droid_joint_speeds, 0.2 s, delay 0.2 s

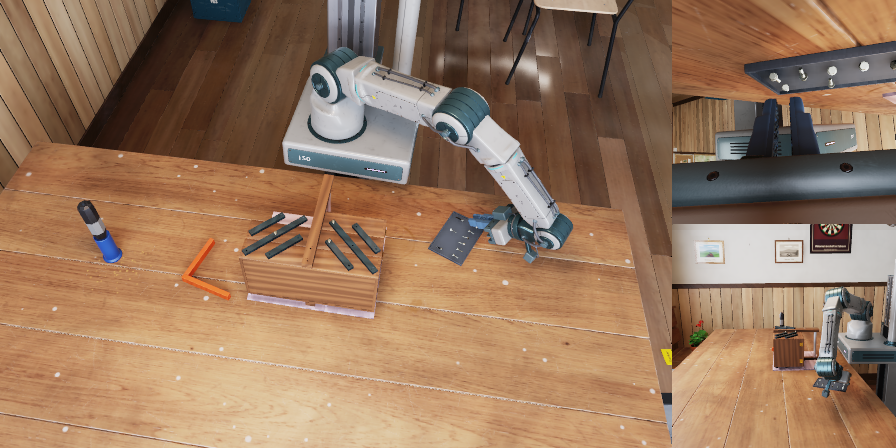R joints -56 70 15 68 -6 98 12, 241 415 797, -43 -70 -57, 85 -52 0, 10. Torso joints 502. Base. Camera 1179 246 1937, -59 -13 -80, -22 98 0

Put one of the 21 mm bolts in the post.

[0.03, -0.11, 0.00, 0.36, 0.01, -0.26, 0.04, 0.91, 0.000, 0.000, 0.000, 0.00]
